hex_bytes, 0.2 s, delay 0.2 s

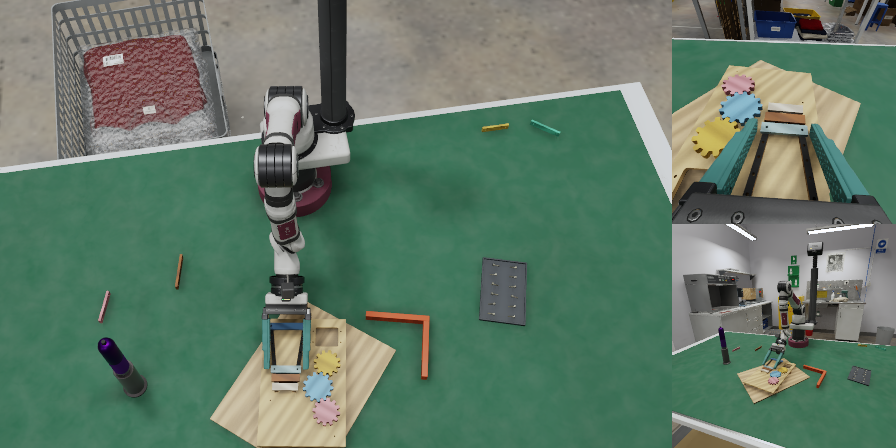R -110 1459 528, -1 51 -86, -100 0 1, 65. Camera 1504, -1 87 50, 100 1 0

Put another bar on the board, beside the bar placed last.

84063A7669BF7FE6F1122
